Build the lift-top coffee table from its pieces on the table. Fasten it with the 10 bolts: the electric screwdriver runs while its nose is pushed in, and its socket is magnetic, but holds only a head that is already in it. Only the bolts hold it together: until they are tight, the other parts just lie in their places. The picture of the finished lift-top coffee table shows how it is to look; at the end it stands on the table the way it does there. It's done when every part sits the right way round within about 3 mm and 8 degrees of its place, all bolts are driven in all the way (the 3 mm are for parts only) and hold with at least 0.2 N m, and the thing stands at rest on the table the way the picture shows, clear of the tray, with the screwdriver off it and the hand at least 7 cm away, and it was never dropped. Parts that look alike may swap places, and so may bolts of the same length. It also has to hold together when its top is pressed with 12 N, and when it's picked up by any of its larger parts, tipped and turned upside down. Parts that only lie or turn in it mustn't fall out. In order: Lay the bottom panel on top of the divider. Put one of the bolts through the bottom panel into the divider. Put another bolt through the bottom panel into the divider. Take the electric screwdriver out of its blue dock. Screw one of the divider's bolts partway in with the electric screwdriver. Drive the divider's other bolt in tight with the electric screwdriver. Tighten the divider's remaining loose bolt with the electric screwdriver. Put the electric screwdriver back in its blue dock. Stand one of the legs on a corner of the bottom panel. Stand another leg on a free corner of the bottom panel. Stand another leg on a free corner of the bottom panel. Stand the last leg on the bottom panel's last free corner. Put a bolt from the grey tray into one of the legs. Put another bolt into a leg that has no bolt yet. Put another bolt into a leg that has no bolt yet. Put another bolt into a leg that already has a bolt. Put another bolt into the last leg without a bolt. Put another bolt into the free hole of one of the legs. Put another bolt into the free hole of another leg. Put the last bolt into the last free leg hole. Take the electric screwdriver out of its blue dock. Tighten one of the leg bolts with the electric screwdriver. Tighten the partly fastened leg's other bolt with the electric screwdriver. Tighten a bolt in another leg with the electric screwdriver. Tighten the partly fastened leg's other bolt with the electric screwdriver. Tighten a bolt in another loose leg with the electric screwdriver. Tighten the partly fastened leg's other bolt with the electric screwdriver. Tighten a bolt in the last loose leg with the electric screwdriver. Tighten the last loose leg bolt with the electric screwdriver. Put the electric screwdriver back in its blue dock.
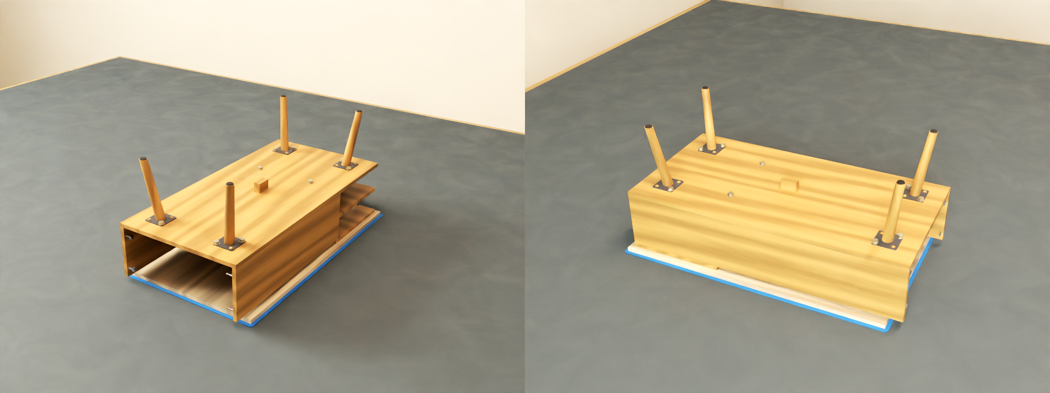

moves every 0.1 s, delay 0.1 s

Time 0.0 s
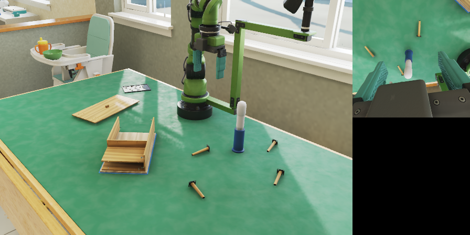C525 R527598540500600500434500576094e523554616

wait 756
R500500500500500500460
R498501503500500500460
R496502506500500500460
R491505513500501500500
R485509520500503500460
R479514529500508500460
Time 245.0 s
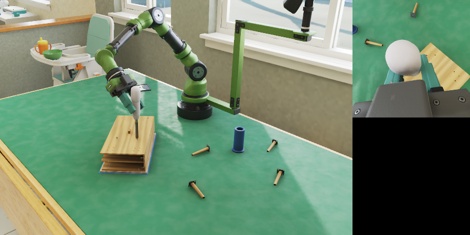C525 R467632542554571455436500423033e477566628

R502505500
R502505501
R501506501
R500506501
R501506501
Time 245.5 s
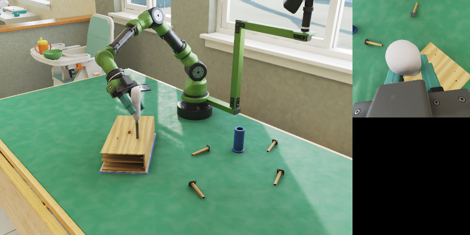C525 R467633542555570455436500423033e476566629

hold
hold
hold
hold
R501506501
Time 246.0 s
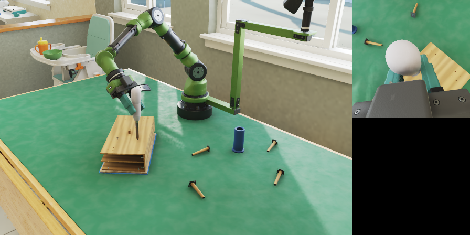C525 R467633542555570454436500423033e476566629

R501507501
R500508501
R500509501
hold
R501510501
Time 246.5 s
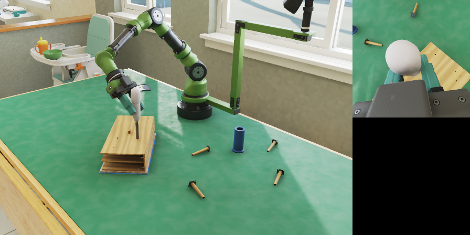C525 R467633542555570454436500423033e476567629

R501509501
hold
hold
R501509501
hold
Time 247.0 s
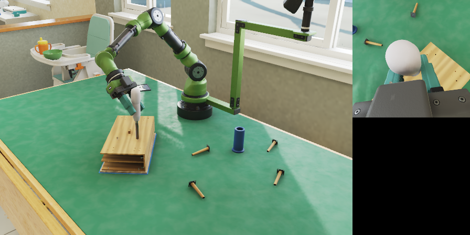C525 R467633542555570454436500423033e476567629

R501509501
hold
hold
hold
hold
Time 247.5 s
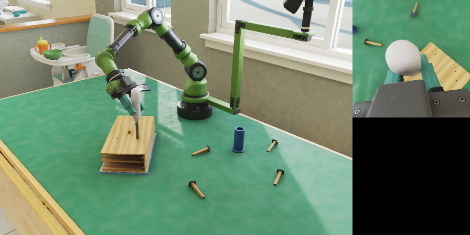C525 R467633542555570454436500423033e476567629

hold
Re495503502
R501504500
R502499500
R502494499
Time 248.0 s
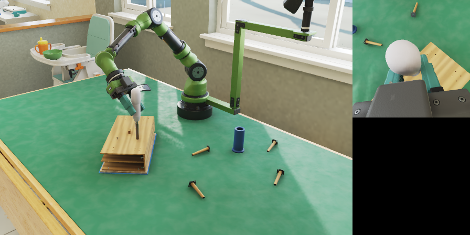C525 R467633542555570455436500423033e475567629

R502492499
R502492500
R501495500
hold
hold
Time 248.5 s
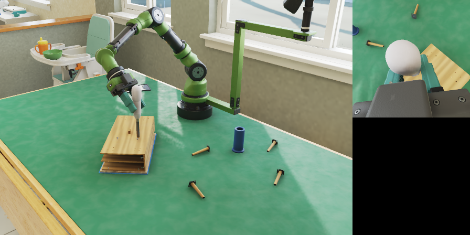C525 R467631542555570455437500423033e476566629

hold
hold
hold
hold
hold
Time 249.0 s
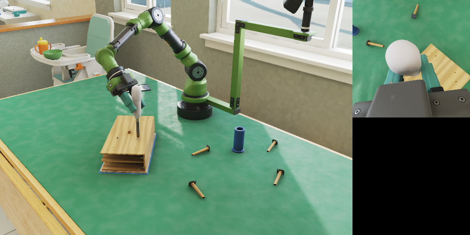C525 R467631542555570455437500423033e476566629

hold
hold
hold
hold
hold
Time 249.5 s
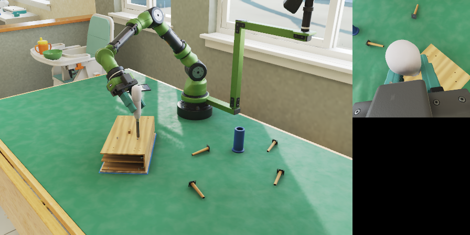C525 R467631542555570455437500423033e476566629

hold
hold
hold
hold
hold
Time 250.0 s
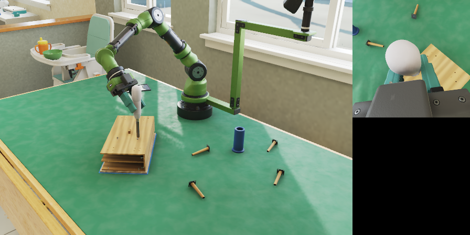C525 R467631542555570455437500423033e476566629

hold
hold
hold
hold
hold
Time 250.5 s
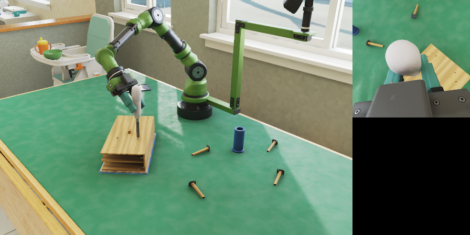C525 R467631542555570455437500423033e476566629

hold
hold
hold
hold
hold
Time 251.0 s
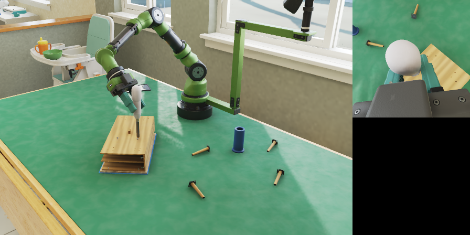C525 R467631542555570455437500423033e476566629

hold
hold
hold
hold
hold
